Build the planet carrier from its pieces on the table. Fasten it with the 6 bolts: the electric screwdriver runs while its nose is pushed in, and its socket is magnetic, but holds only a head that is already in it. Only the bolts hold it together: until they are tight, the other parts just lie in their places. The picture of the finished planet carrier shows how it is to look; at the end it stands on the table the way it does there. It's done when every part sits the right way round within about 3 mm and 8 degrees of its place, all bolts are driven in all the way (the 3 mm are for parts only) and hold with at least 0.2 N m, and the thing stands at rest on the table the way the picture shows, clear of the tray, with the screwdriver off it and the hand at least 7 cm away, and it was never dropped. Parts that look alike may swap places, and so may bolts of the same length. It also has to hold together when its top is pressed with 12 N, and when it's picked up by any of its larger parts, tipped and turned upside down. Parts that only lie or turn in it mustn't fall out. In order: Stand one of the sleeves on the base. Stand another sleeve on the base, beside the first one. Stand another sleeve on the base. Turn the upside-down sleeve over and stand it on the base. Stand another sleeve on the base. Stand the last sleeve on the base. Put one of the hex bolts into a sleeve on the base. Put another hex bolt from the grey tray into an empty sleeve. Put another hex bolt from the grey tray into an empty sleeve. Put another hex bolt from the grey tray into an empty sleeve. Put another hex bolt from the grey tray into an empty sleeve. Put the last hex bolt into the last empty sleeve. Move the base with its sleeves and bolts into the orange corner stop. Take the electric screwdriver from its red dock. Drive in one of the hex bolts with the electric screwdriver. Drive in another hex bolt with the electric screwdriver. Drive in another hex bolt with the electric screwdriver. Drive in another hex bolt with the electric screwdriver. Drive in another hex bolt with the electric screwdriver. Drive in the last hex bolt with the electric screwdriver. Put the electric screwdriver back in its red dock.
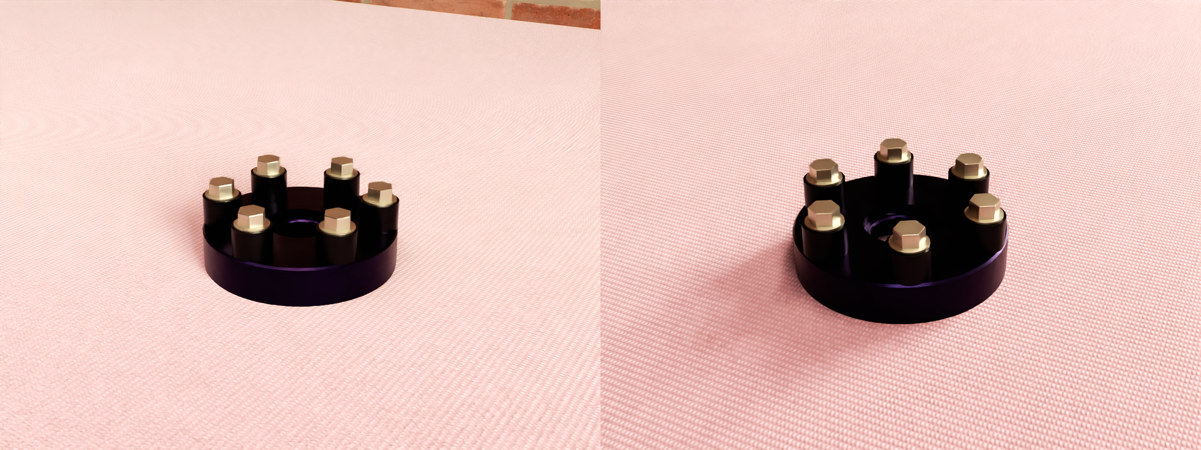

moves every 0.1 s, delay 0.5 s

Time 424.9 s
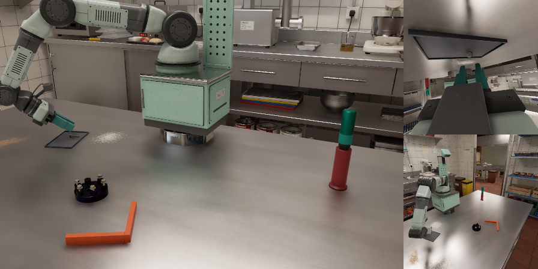C522 R384611548574561528464500593022e391511536

hold
hold
hold
hold
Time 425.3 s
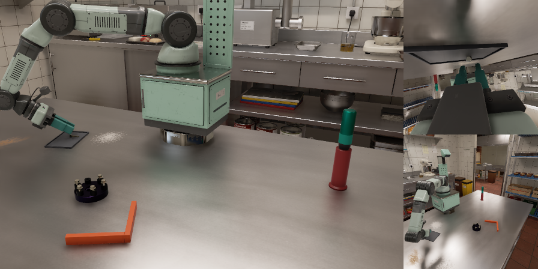C522 R384613548579557522473500596022e390517538

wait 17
R500502500
R499504500
R499506500
R500506500
R500506500
R500505500
R500504500
R500503500
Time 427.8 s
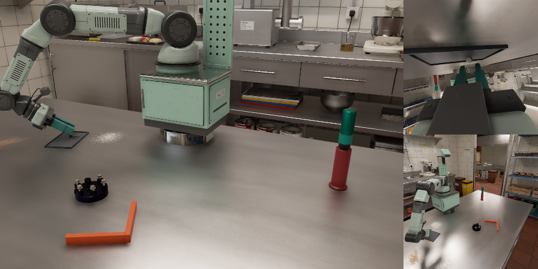C522 R384614548579557523473500596022e390517538

R500503500
R500502500
R500502500
hold
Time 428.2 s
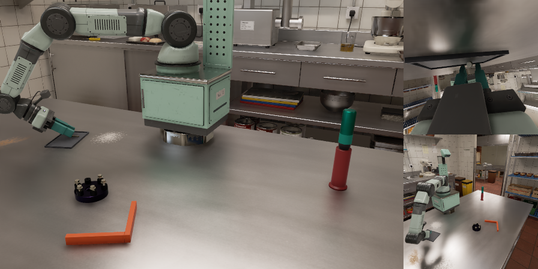C522 R384616548579557523473500596022e390520538

R500502500
R500502500500500500478
R500500500
hold
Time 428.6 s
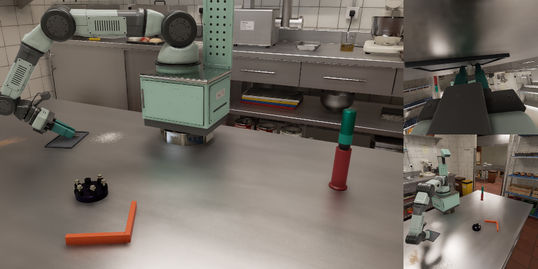C522 R384617548579557523473500596022e389521538

hold
hold
hold
hold
